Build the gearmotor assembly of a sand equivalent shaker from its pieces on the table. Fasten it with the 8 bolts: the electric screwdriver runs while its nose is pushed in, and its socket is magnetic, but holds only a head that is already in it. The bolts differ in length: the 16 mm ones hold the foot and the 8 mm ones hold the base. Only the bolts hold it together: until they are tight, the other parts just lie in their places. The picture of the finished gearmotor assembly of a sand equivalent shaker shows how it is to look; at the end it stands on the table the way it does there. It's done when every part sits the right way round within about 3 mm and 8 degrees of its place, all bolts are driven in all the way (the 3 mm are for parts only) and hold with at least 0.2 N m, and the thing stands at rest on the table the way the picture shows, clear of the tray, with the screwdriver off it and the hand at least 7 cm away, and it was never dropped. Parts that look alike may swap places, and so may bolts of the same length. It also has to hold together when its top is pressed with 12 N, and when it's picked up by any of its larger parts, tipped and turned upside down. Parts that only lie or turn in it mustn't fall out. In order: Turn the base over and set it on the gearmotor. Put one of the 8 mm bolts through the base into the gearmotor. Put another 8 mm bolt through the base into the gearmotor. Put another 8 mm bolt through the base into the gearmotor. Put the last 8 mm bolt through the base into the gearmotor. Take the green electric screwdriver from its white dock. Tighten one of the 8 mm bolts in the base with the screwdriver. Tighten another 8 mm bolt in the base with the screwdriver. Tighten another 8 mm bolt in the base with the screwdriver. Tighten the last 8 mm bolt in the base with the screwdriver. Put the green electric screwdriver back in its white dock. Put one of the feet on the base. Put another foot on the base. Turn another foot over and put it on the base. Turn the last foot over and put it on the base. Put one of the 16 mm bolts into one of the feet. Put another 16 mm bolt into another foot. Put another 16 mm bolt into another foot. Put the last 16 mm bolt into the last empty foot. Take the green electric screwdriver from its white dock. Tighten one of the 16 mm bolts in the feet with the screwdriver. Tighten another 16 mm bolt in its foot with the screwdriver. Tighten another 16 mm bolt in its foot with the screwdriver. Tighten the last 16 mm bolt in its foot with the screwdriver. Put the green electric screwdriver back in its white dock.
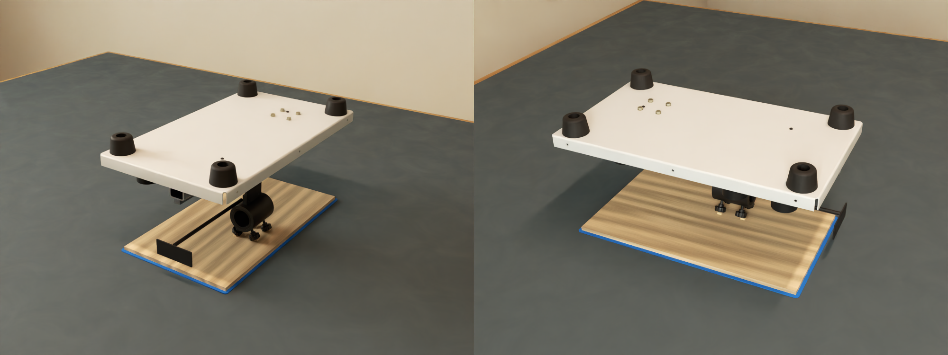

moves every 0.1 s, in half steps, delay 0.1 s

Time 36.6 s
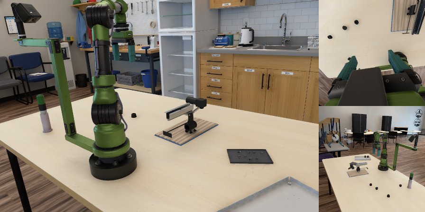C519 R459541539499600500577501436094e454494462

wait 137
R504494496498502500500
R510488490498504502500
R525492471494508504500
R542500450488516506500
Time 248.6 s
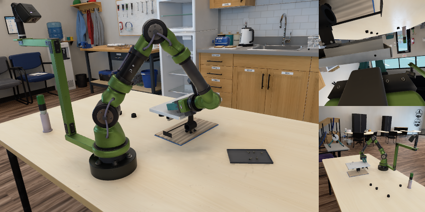C519 R508587502438531572424500435022e498507452

R500502500
R500504500500500500497
hold
R500502500500500500497
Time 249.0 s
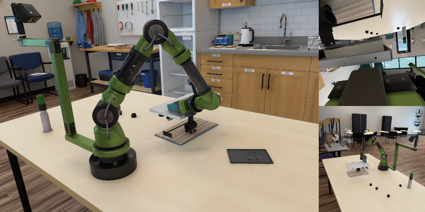C519 R508588502438530572424500435016e498507452

hold
R500502500498500500497
hold
R500502500500500498497
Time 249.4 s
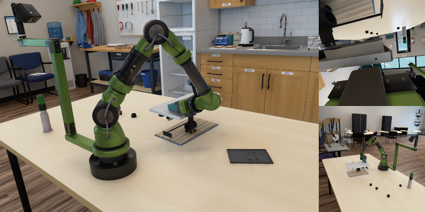C519 R508588502438531572424500435010e498507453

hold
hold
hold
R500502500500500500497
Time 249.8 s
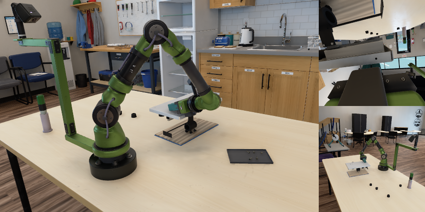C519 R508588502438531572424500435006e498507453

hold
hold
hold
hold
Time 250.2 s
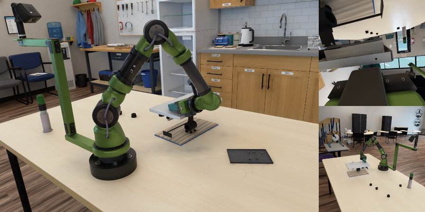C519 R508588502438530572424500435006e498507452

hold
hold
hold
hold
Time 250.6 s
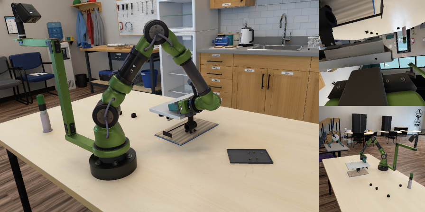C519 R508588502438530572424500435006e498507452

hold
hold
hold
hold
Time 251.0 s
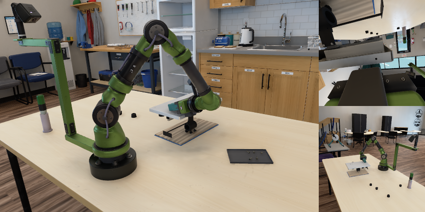C519 R508588502438530572424500435006e498507452

hold
hold
hold
hold
